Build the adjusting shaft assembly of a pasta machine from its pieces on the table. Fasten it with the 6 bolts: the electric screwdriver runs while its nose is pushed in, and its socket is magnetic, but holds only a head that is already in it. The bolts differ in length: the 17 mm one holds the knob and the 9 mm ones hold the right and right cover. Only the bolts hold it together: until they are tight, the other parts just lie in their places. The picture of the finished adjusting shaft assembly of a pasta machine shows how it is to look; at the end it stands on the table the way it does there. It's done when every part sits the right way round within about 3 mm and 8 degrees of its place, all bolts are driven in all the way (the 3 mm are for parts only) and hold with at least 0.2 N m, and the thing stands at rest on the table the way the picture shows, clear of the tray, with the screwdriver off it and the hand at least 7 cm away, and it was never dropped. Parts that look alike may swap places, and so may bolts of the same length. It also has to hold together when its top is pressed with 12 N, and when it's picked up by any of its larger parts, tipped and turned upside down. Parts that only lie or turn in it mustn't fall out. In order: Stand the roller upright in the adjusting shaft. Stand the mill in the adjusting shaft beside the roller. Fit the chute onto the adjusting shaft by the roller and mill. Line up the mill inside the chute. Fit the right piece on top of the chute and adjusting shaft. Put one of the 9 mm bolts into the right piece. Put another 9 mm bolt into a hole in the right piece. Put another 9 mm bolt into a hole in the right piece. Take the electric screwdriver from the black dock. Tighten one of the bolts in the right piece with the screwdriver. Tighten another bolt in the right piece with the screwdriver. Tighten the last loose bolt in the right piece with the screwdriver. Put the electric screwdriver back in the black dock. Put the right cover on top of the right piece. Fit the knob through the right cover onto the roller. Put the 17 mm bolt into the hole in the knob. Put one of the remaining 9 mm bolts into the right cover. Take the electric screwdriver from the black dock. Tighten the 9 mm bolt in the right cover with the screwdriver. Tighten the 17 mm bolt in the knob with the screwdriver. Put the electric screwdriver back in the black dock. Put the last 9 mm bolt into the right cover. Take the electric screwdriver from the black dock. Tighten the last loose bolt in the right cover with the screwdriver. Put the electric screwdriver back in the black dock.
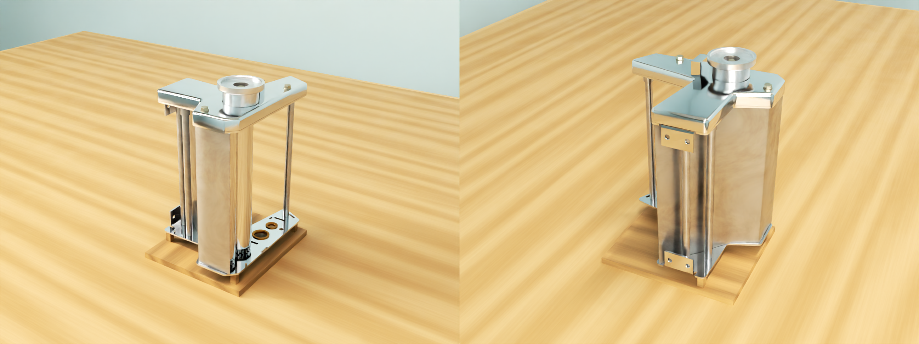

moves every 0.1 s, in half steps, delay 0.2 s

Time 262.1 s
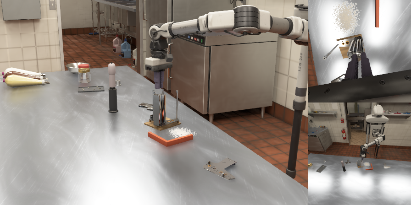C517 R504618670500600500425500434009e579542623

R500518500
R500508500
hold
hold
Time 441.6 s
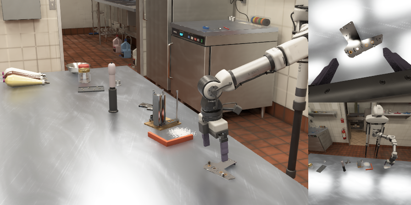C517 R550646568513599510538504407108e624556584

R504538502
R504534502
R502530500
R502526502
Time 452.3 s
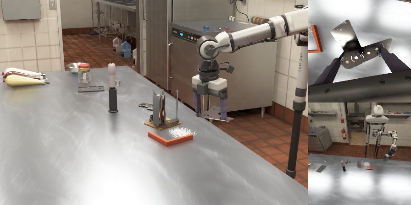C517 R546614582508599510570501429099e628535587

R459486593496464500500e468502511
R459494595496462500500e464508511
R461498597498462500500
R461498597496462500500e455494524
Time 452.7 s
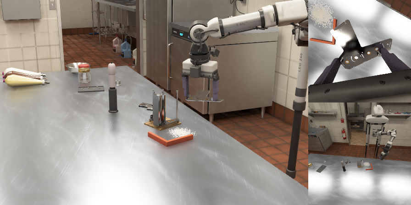C517 R538606600506600508587499450099e624531590

R461496597496462500500e451508522
R459496595496462500500
R459498595498464500500
R459500597496466502500
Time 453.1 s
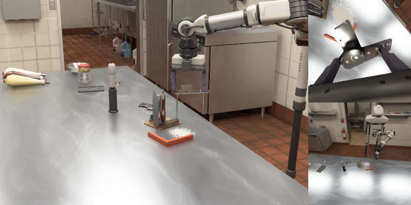C517 R530605621503600506597498477099e614532594

R459500597496466502500
R463498597496466500500e442502548
R463500595498468500500e441524544
R461502595498470500500
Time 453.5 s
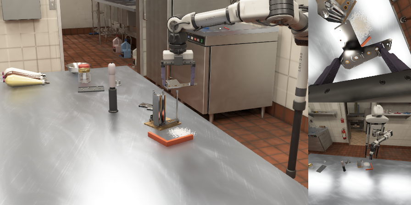C517 R521605642501600504600499504099e601530603

R461504595498472500500
R461504595496474502500
R465514587498478502500
R470526575498482502500
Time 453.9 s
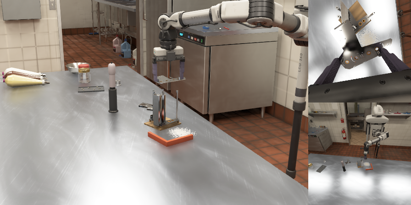C517 R512606663501600502596498526099e588533615

R482536551500488500500
R491536528500494500500
R498524510
hold
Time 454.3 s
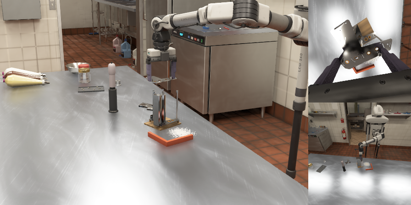C517 R506611679500600501592499539099e579536627

R500500500
hold
R500500500500498500500
hold
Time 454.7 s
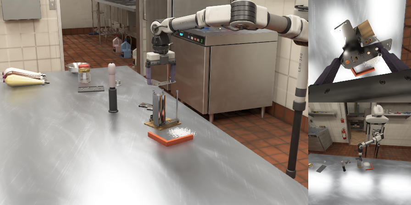C517 R506614680500600501592500540099e578538628

hold
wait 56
R506504492
R515508483e511506478
R519512479
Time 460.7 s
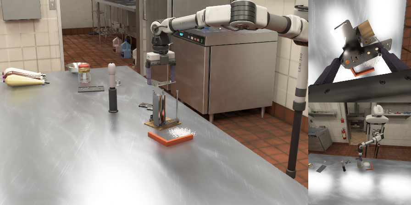C517 R506614680500600501591500541099e578538628

R517514479
R512510488
R506504496500498500500
hold
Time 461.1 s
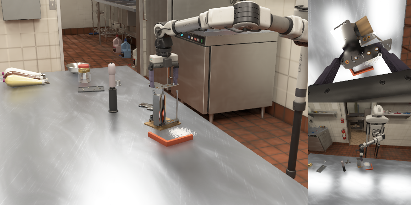C517 R509617676500600501591500541099e580539623

hold
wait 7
R500502500
R500506500
R500510500
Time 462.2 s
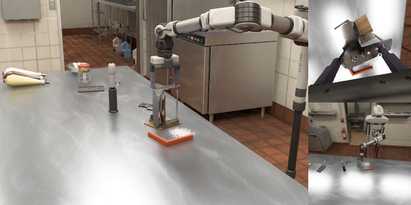C517 R510617676500600501591500542099e581538623

R500510500
R500508500
R500508500
R500508500
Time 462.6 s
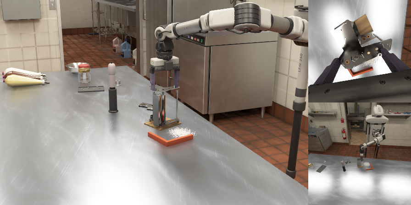C517 R510620676500600501591500542099e580539623

R498508500
R500500500
hold
hold
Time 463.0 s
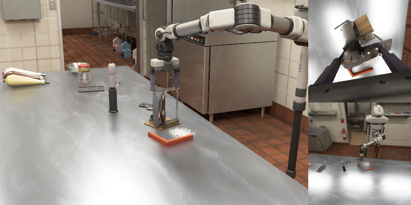C517 R510620676500600500591500542099e580540623

hold
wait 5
R498500500502500498500
R496500498504500496500
R496500496506500494500
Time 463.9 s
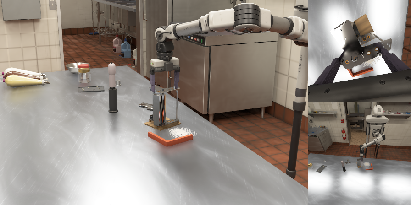C517 R510620676500600501591500542099e580540623

R498502498506500494500
R498502498506500496500
hold
R500502500
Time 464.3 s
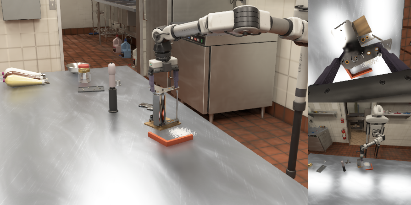C517 R510620676505600505591494542099e580542623

hold
R502502502
hold
R502502502500500498500
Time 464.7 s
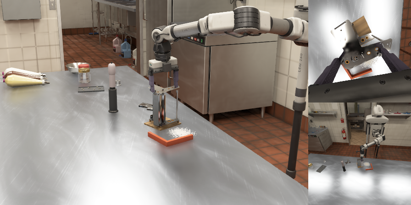C517 R510620676505600506591493542099e580542622

R504502502
R504502504
hold
R504500504500500502500
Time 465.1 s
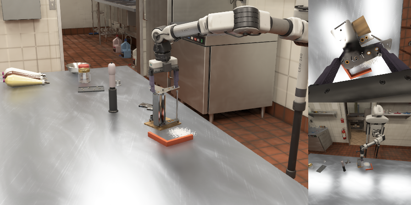C517 R510620676505600505591493542099e580542623

R504500504496500504500
R504500502496500502500
R502502504496502498500
hold
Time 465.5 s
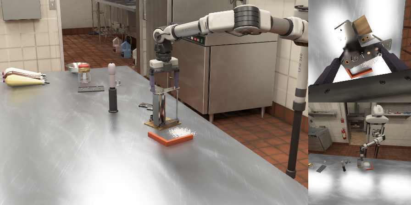C517 R510621676503600503591496542099e580541622

R502502504502500500500
R502502504504500504500
R502500502502500506500
R502500502498500506500
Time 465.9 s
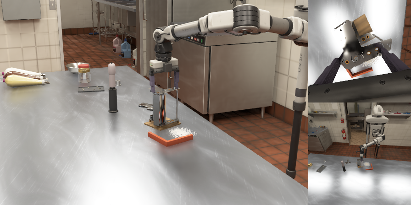C517 R510621676502600502591497542099e579541623

R502500502496500504500
R502500502496500500500
R500502504498500496500
R500502504500500494500
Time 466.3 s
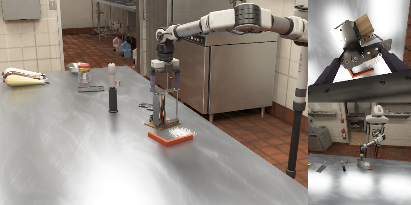C517 R510621676498600500591501541099e580540622

R500500502502500498500
R500500500504500502500
hold
hold
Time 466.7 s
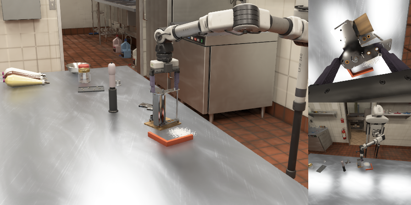C517 R510622676501600500591500542099e580540623

hold
hold
Re500472514
hold
hold
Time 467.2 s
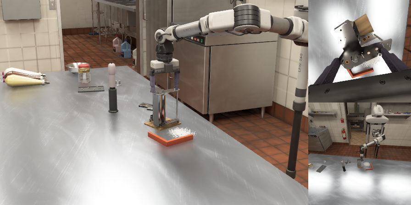C517 R510622676500600501591499542099e580541623

hold
R500500502
R500502502
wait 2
R500500500
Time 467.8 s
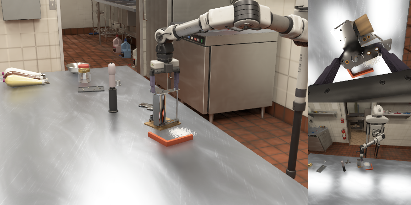C517 R510622676500600501591500542099e580537624

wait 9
R500502500
R500504500500502500500
R500506500
R500508500
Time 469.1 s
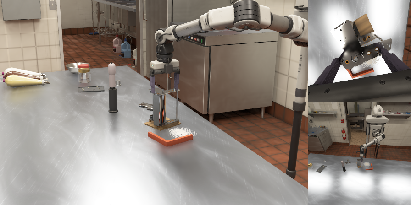C517 R510623676500600501591500541099e580537624

R500500500
hold
hold
hold
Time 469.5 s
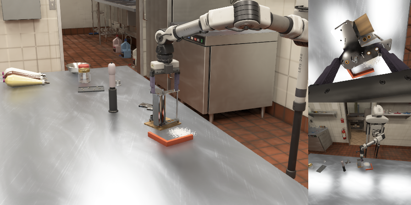C517 R510623676500600501591500541099e580538624

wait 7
R500500500500496500500
R500502500500492500500
R500502500500492500500
R500502500500494500500
